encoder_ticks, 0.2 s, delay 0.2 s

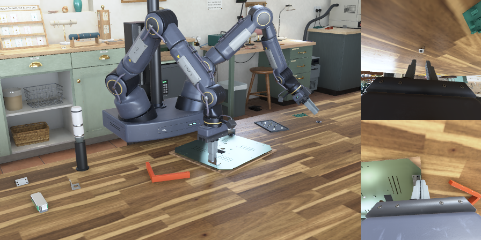R joints -29 54 -18 92 -8 42 11, 492 -60 52, 0 -1 -100, 22 -98 1, 1. L joints 45 32 -29 106 118 32 -145, 340 650 63, 59 40 -71, -52 85 5, 25. Torso joints 481. Base. Camera 1546 -836 614, -81 50 -31, 53 85 -2
1714,2657,1849,3094,1960,2531,2178,1,2565,2407,1723,3256,3389,2408,397,25,481,0,0,2048

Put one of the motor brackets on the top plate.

1715,2660,1849,3094,1959,2528,2178,0,2565,2415,1721,3255,3398,2413,390,25,481,0,0,2048
